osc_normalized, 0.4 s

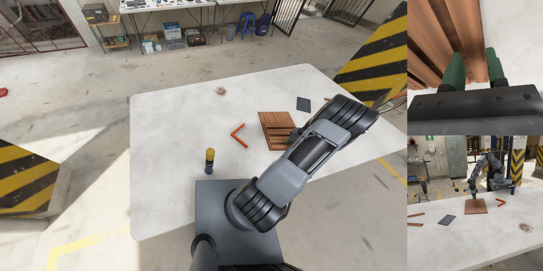R 387 -356 44, 0 12 -99, -100 2 1, 33. Base. Camera 10 164 733, 55 -2 -83, -3 -100 0

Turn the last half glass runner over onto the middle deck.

[0.000, -0.003, 0.252, 0.000, 0.000, 0.000, 0.29, 0.000, 0.000, 0.000]
